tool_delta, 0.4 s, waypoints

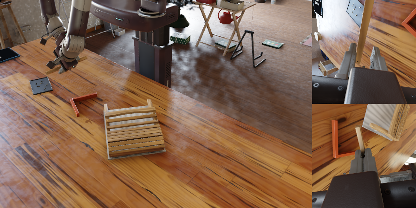R -369 622 1231, 52 72 -47, 53 -70 -48, 6. L -413 609 1127, -51 71 48, 53 70 -48, 30. Base. Camera 825, 0 58 81, 100 0 0

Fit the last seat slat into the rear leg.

R500498506499499500494 L500500506501499500501 B500500500
